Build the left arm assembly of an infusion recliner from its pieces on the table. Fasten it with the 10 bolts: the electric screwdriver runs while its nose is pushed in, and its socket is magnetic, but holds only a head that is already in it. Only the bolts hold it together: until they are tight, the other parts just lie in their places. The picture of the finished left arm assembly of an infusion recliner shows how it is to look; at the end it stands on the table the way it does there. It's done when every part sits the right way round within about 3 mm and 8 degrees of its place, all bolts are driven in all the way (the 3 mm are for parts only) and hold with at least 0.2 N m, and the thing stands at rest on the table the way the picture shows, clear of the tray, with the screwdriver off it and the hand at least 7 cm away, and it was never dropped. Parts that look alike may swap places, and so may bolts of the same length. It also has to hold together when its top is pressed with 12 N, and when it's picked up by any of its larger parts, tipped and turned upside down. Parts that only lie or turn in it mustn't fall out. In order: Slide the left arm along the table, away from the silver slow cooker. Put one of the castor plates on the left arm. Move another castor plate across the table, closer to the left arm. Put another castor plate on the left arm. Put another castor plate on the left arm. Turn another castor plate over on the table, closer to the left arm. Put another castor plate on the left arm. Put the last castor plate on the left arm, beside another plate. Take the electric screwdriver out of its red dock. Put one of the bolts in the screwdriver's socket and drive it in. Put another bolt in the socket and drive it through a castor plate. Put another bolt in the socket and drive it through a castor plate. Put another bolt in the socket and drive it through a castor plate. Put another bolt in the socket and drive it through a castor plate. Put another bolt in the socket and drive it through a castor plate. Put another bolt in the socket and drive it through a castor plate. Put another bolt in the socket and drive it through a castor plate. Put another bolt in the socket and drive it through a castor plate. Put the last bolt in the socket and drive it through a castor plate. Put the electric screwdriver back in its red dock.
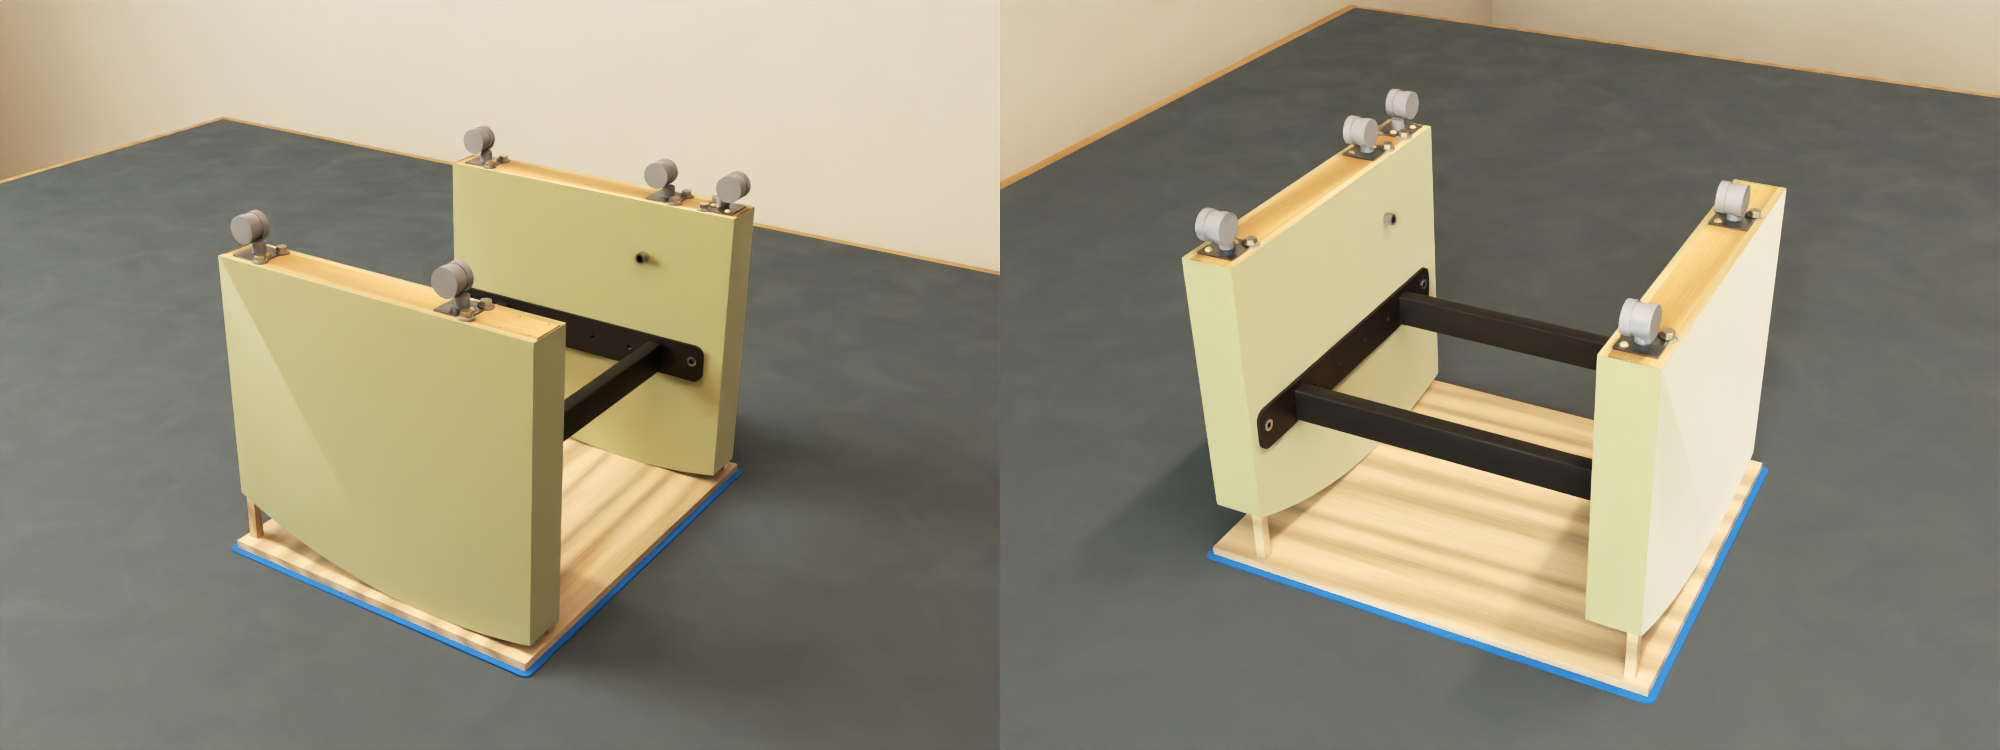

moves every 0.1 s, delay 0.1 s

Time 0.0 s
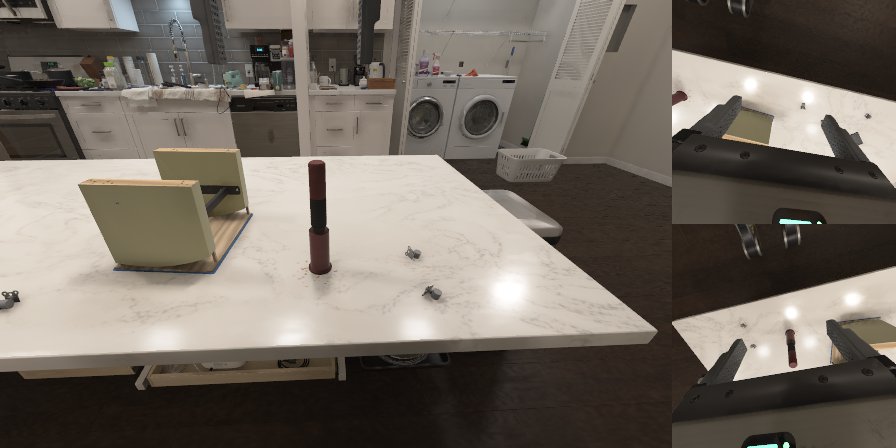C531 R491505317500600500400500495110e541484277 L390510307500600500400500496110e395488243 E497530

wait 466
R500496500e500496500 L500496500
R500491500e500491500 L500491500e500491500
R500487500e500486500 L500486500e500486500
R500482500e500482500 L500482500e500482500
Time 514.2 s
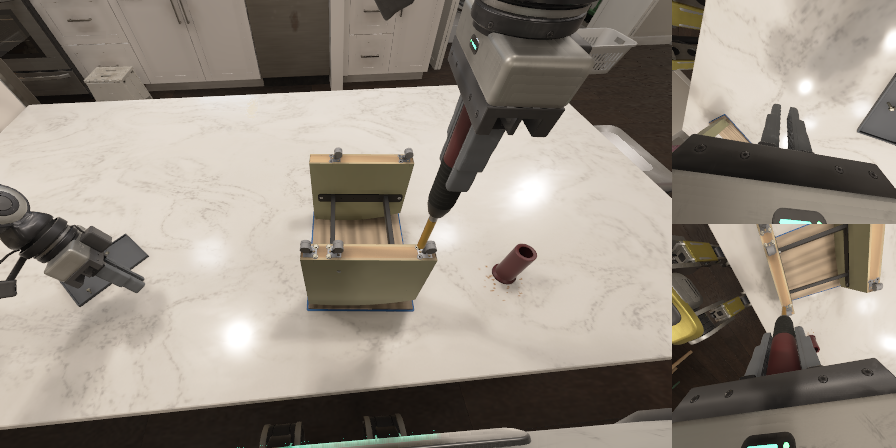C554 R530554301500600500507500600030e600515292 L408626303547588491446537575011e375555240 E496553

R500504500 L476505501514528508500
R501502499 L476505500513528509500
L475505501512529509500
R500499500 L475505501510530509500
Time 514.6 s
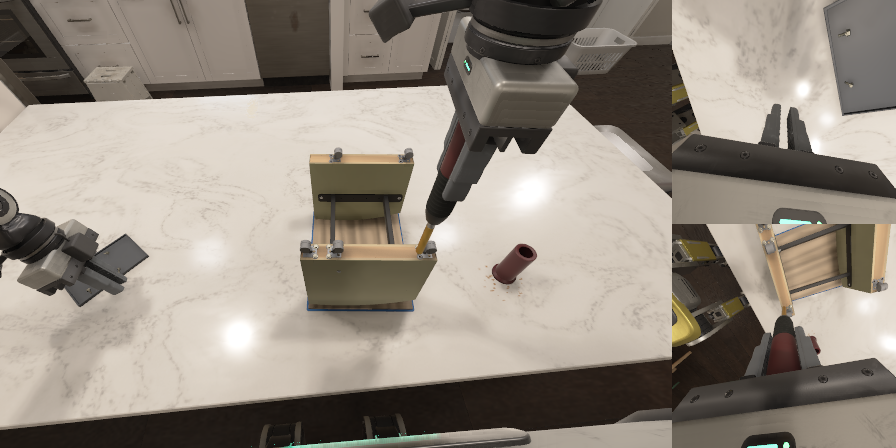C554 R530557301500600500507500600030e600517292 L398628304532595494480513597011e374553239 E496553

L476504501509530510500
L476504500508530510500
L476504500507529510500
L477505501505528510500
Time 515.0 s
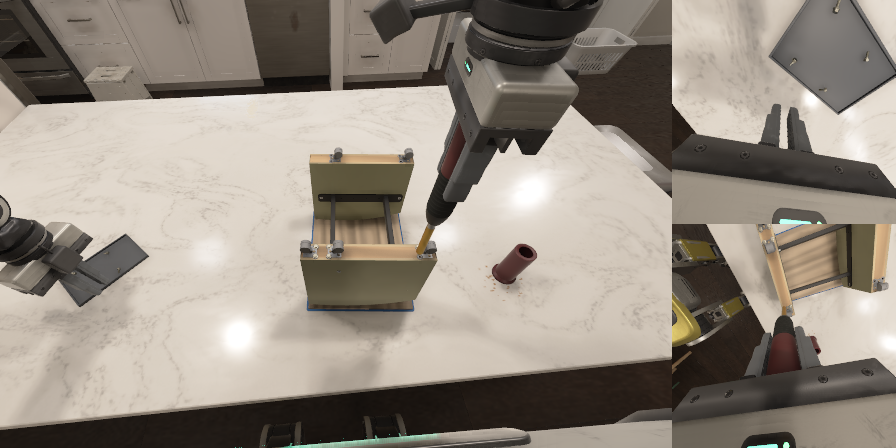C554 R530557301500600500507500600030e600517292 L387630304516599497526499597011e374552238 E496553

L480507501504525508500
L485509501502519506500
L490511500501512505500
L496510500
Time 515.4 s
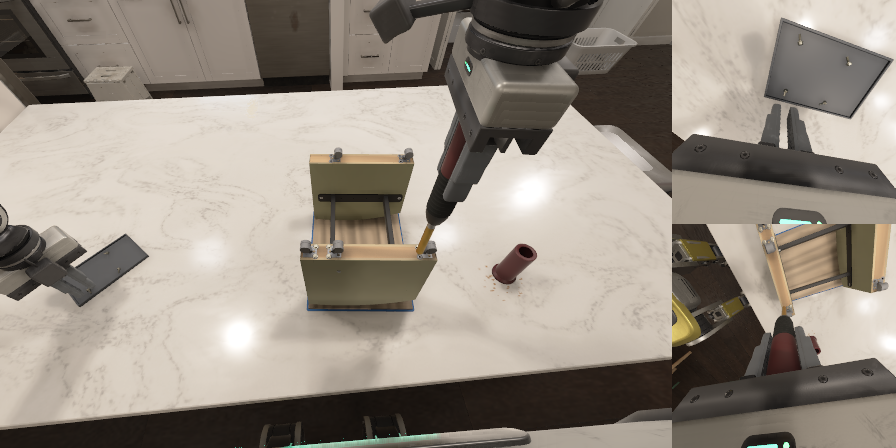C554 R530557301500600500507500600030e600517292 L378633305502600499559499581011e373552238 E496553

L499507500
L500503500501500500500
hold
L500499500500500500500
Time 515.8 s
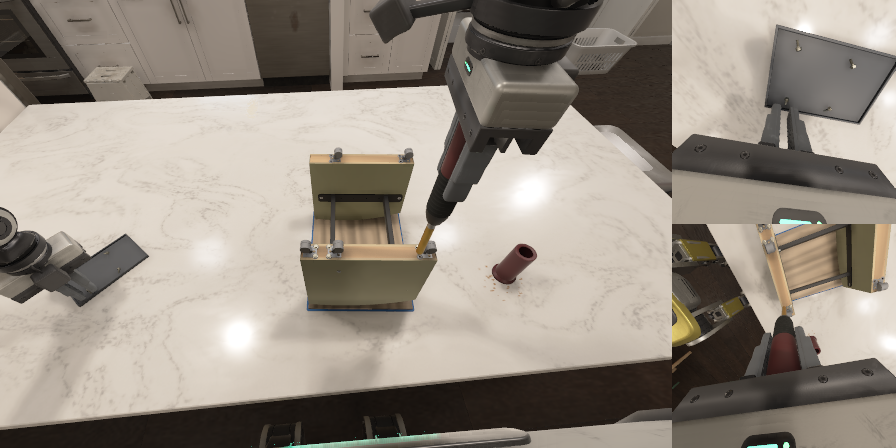C554 R530557301500600500507500600030e600517292 L377637305500600500563500578011e374553238 E496553

hold
hold
hold
hold
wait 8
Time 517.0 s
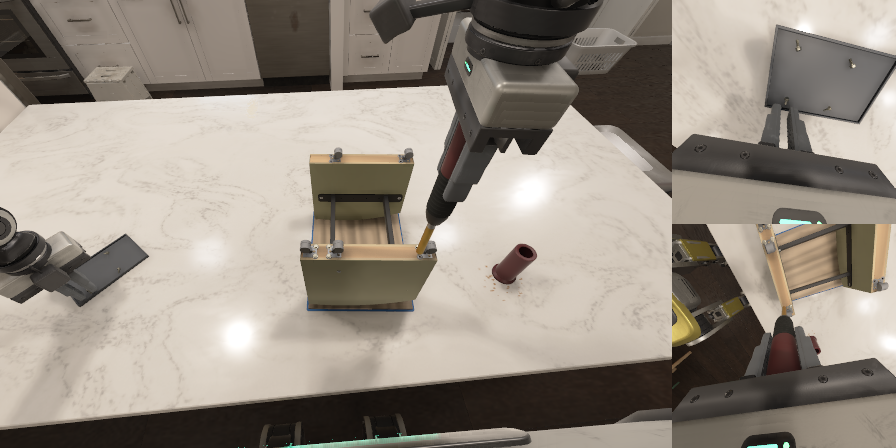C554 R530557301500600500507500600030e600517292 L377636305500600500563500578011e374553238 E496553

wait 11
L498501502
R501500500 L495502504500499500500
R502502500 L494504505
R502502499 L495505504
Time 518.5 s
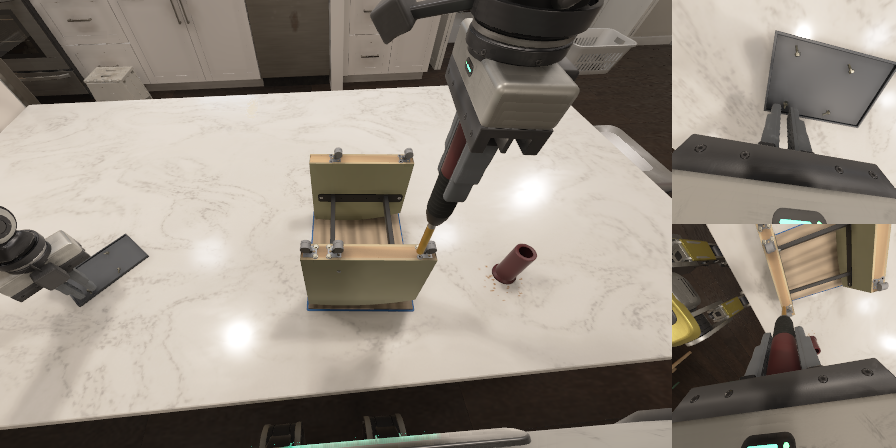C554 R530558301500600500507500600030e601517292 L376637306500600500562500578011e374554239 E496553

R501502499 L497506503
R500502500 L499506501
R500503500 L500505500
R500503500 L500502499500499500497
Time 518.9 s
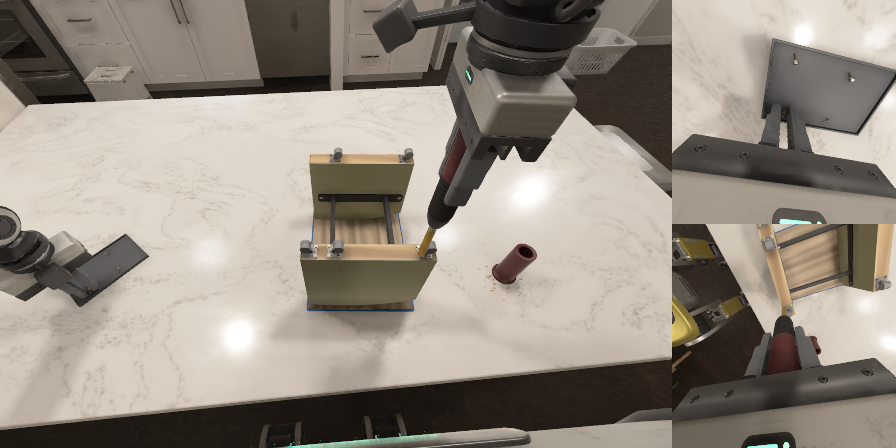C554 R531559300500600500507500600030e601518292 L374640307500600500562499578011e375556240 E496553

R500502500 L500501500
R500501500 L500500500500500500500
R500501500 L500500500500500500497
hold
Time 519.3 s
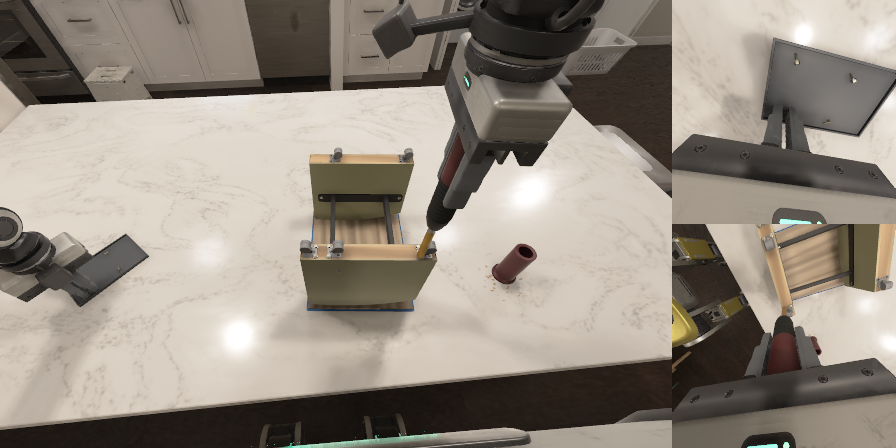C554 R531560301500600500507500600030e601518292 L375640307501600500562499579006e375556241 E496553

hold
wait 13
R500502500 L500499500
R500503500 L500496500
R500504500 L498494502500501500500
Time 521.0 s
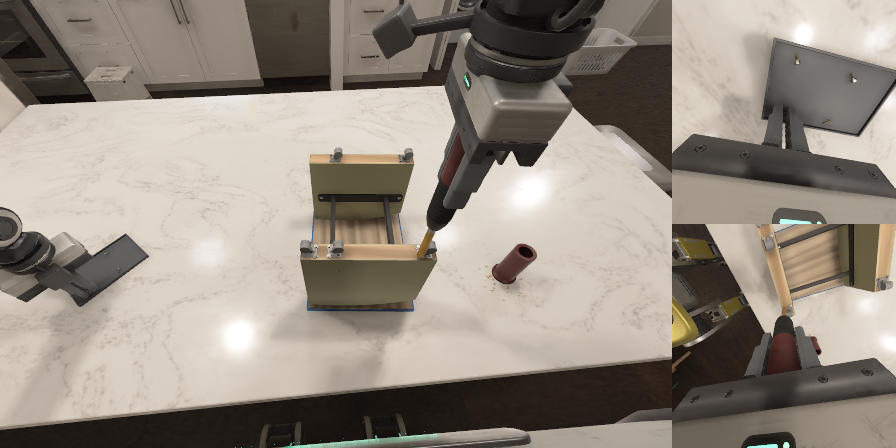C554 R531560301500600500507500600030e601518292 L375640307501600500562499579006e375556240 E496553

R500504500 L495496505
L494499506
R500504500 L495502506500501500500
L496504505
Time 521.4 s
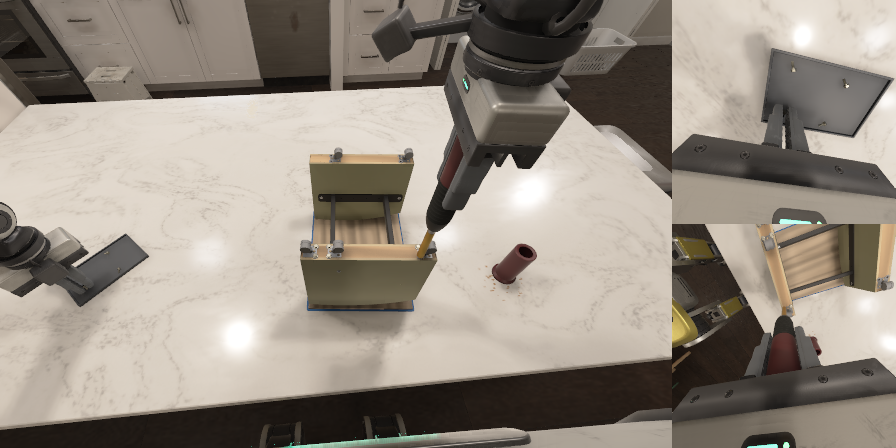C554 R531560301500600500507500600030e601519292 L372638309501600500562499578006e376556241 E496553

L498504502
R500504500 L499503500
hold
L500501500500500500504
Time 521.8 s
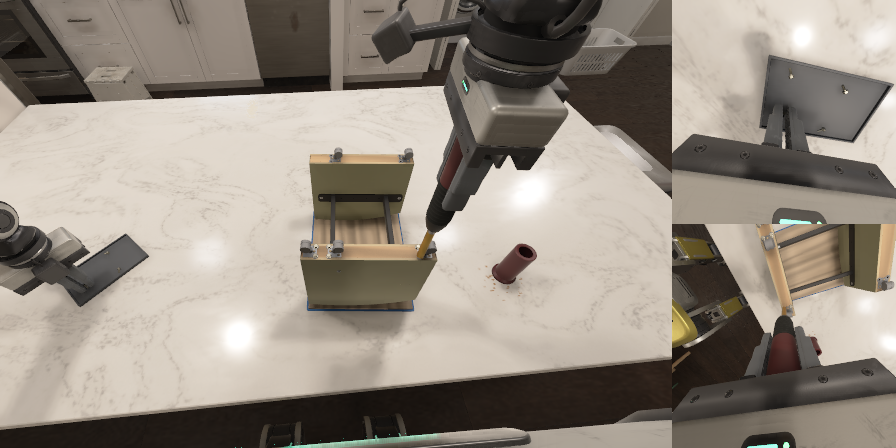C554 R531561301500600500507500600030e601519292 L372640310501600500563499578006e376557243 E496553

R500504500
hold
hold
hold
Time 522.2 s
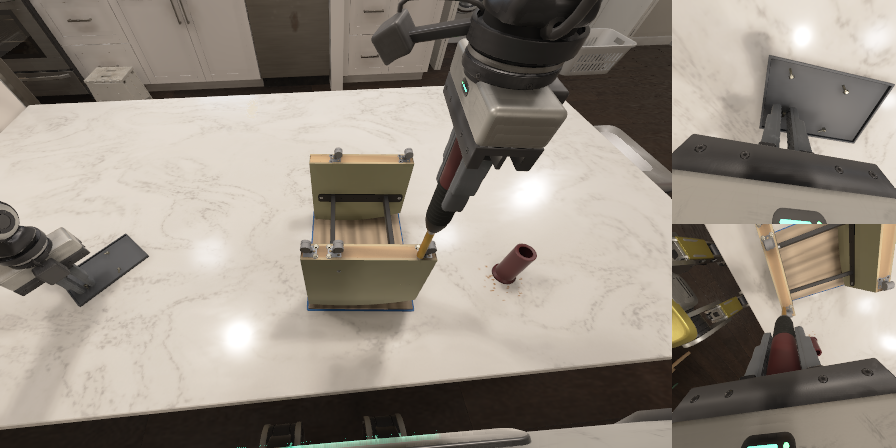C554 R531561301500600500507500600030e601519292 L372640310501600500563499578010e376558243 E496553

R500504500
hold
R500504500 L500498500
R500504500 L500496500
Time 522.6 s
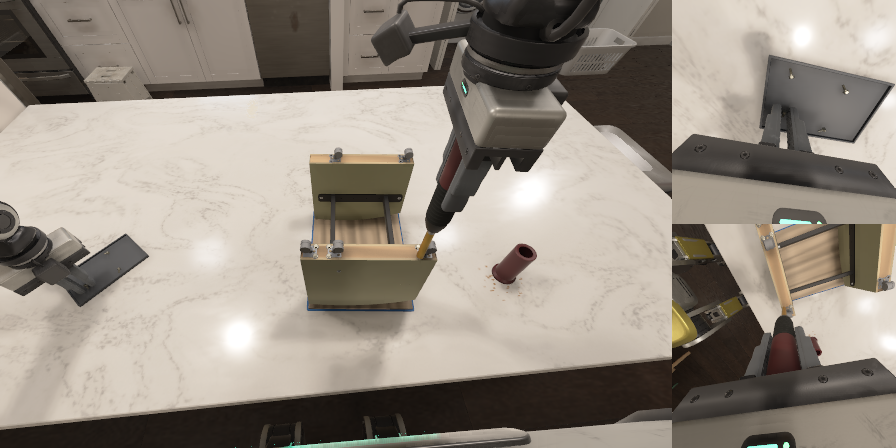C554 R531561301500600500507500600030e601519292 L372640309501600500563499578010e376558243 E496553

L501494499
R500505500 L503494498
L505495497
R500505500 L506496496500500500503
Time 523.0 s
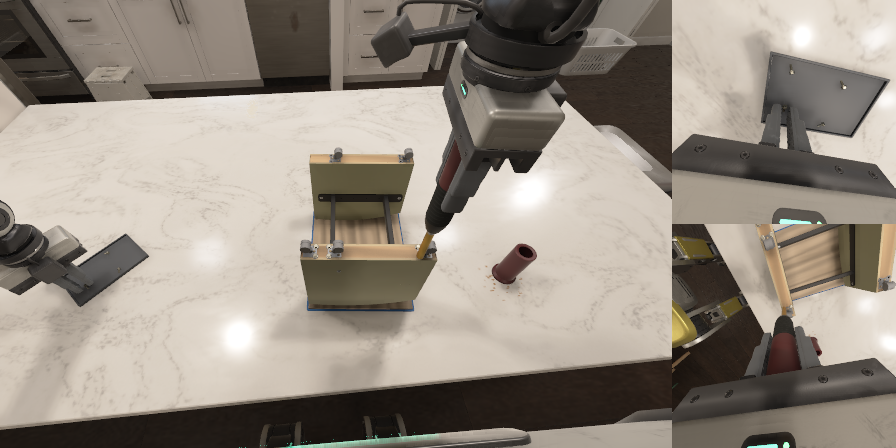C554 R531561301500600500507500600030e601519292 L372637309500600501563499578010e376556242 E496553

L504498497
L502500498500500500495
hold
L500500500
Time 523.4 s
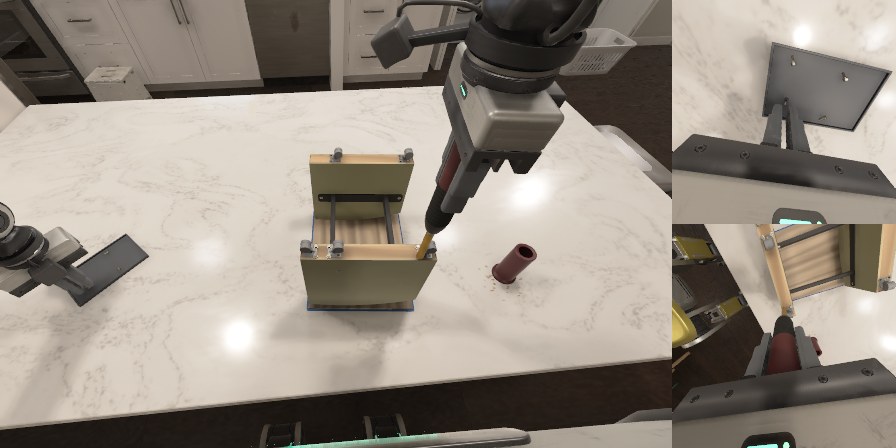C554 R531562301500600500507500600030e601519292 L374637307500600501563499578006e375555240 E496553

hold
hold
hold
hold
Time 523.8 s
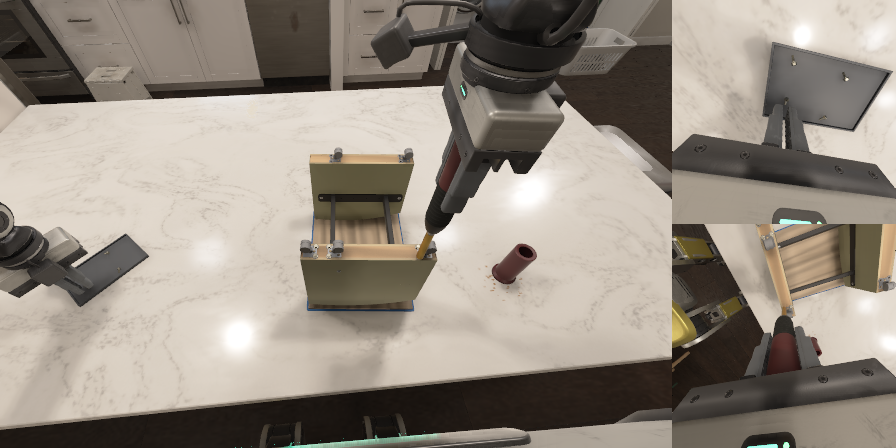C554 R531562301500600500507500600030e601519292 L374637307500600501563499578006e375555240 E496553

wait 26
R500502500
R500497500 L500502500
R500490500 L500504500
R500481500 L500505500e500499503
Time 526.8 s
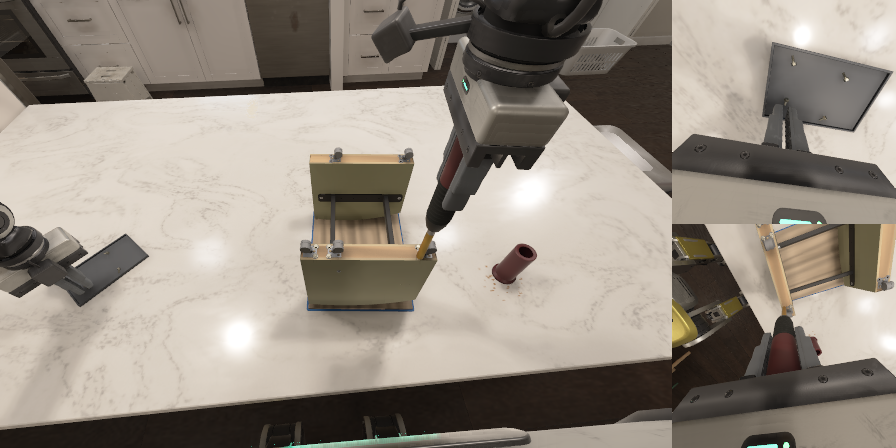C554 R531560300500600500507500600030e601519292 L374637307500600501563499578006e375555240 E496553

R500475500 L500505500
R500480500 L499504500
R500487500 L500504500
R500494500 L500503500
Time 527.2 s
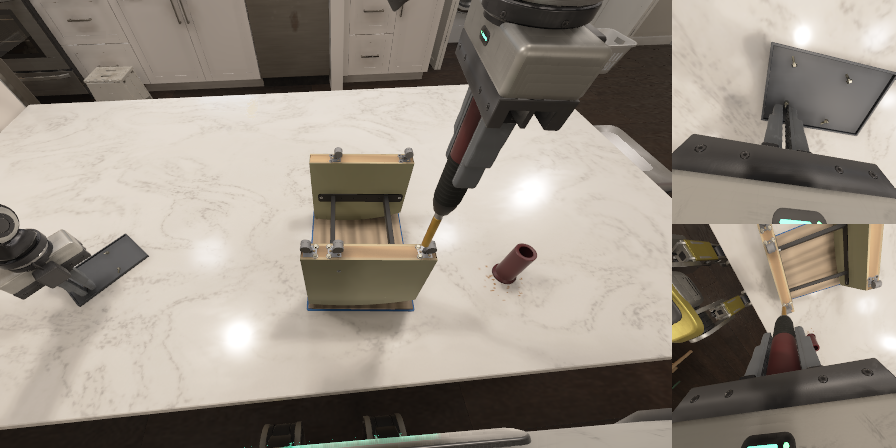C554 R531552300500600500507500600030e601515292 L374639307500600501563499578006e375555241 E496553

hold
L500502500
L500502500
hold
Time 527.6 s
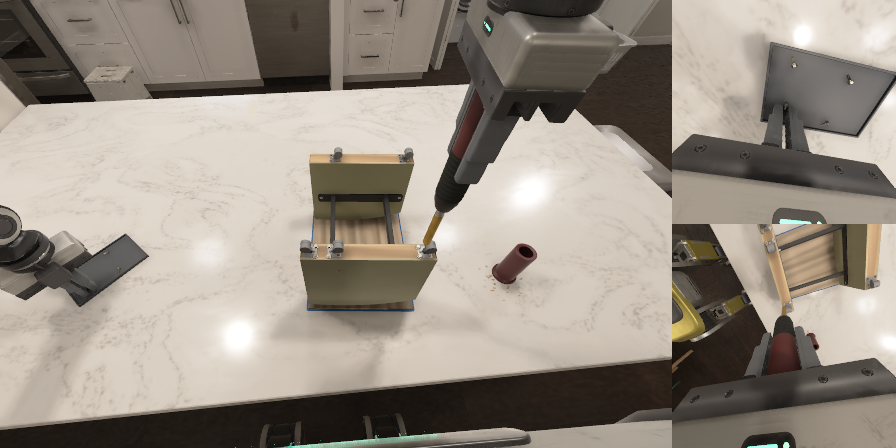C554 R531551300500600500507500600030e600514292 L374640308500600501563499578006e375555241 E496553

hold
L500501499
hold
hold
hold
hold
L500501500
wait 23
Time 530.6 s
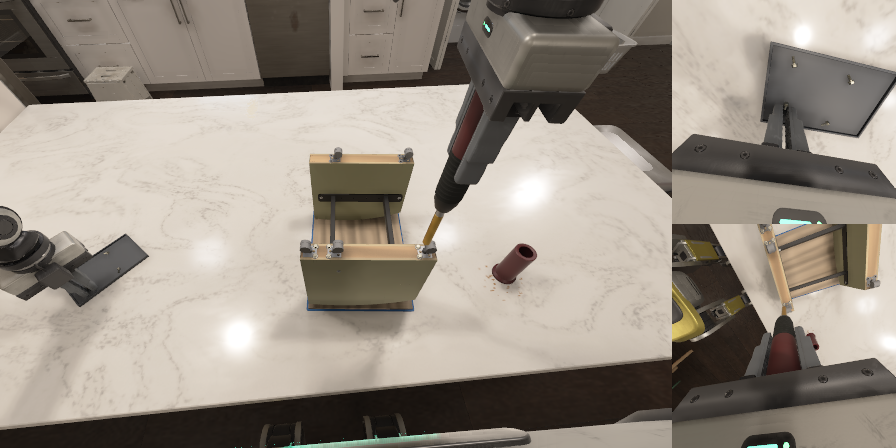C554 R531551300500600500507500600030e600514292 L374640307500600501563499578006e375556241 E496553

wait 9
L500501500500500500494
hold
hold
hold
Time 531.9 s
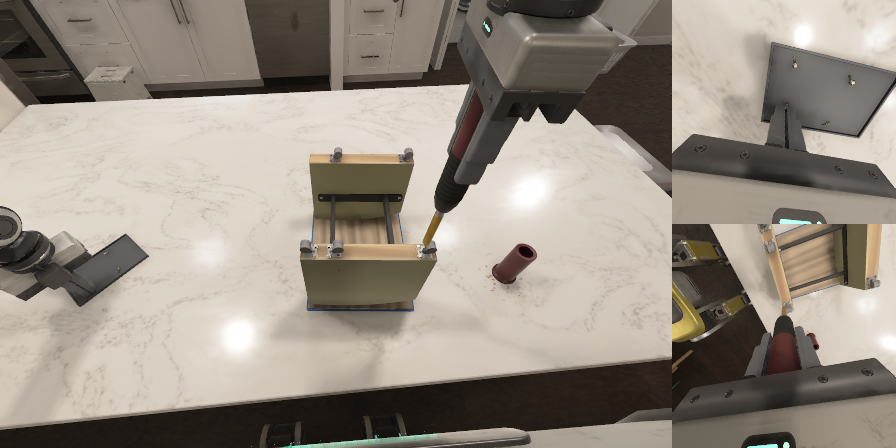C554 R531551300500600500507500600030e600514292 L374640307500600500563500578001e375556241 E496553

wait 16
R495499500 L501498500
R488498500e490493505 L501495500
R476497500 L502491500499496499500
R464497501 L506487500499491497500
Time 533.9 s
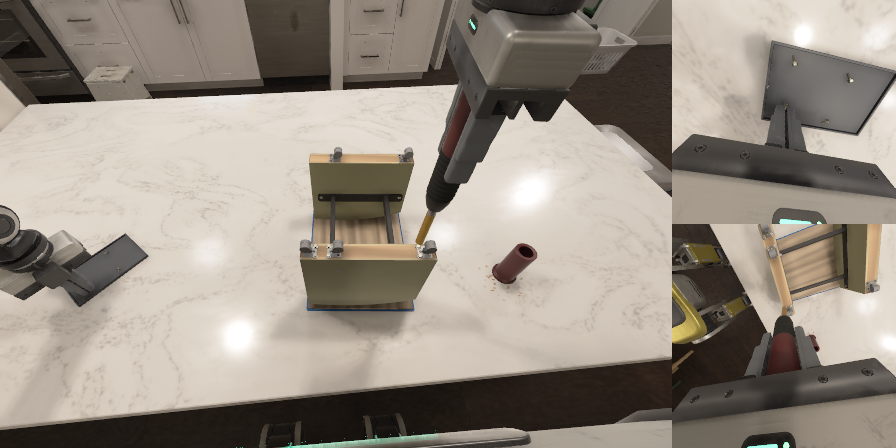C554 R527550300500600500507500600030e598513293 L374638307500600500562500578001e375555241 E496553

R454497501 L513488500498484494500
R449497501 L520492499497477491500
R448496500 L524495499495473490500
R448496500 L525497498493470489500
